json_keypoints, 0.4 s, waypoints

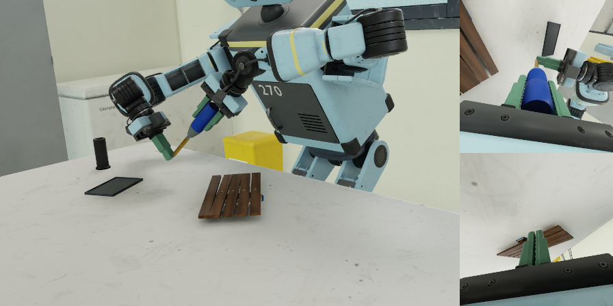R 523 -30 90, -20 54 -82, -94 -34 0, 2. L 479 85 190, 24 -69 -68, 23 -64 73, 36. Base. Camera 1299 1245 453, -59 -77 -24, -78 63 -8
{"right": {"points": [546.8, -94.2, 188.3, 533.2, -25.9, 90.1, 512.8, -33.2, 90.1]}, "left": {"points": [450.0, 167.7, 271.7, 485.8, 67.0, 210.4, 472.9, 102.8, 169.5]}, "base": [0.0, 0.0, 0.000]}

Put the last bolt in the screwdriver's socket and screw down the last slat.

{"right": {"points": [546.5, -94.0, 188.7, 532.2, -25.9, 90.4, 513.3, -32.8, 90.4]}, "left": {"points": [451.9, 163.6, 269.5, 483.7, 74.2, 195.3, 479.1, 87.1, 180.6]}, "base": [0.0, -0.1, 0.000]}
